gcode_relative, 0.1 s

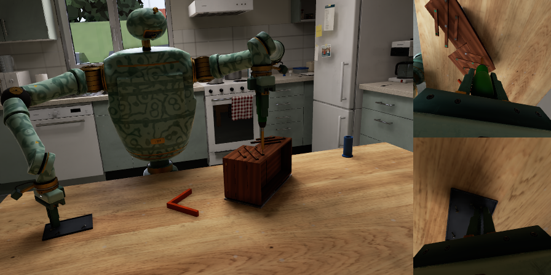R 483 -369 17, -1 0 -100, -78 -63 1, 7. L 510 345 316, 0 -1 -100, 100 0 0, 35. Base. Camera 1479 -29 538, -94 18 -28, 20 98 -7

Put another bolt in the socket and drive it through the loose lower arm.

T1 G91 G1 X0.5 Y0.5 Z-0.1 A0.0 B0.0 C0.0 S8.7
T2 G91 G1 X0.0 Y0.0 Z0.0 A0.0 B0.0 C0.0 S24.6
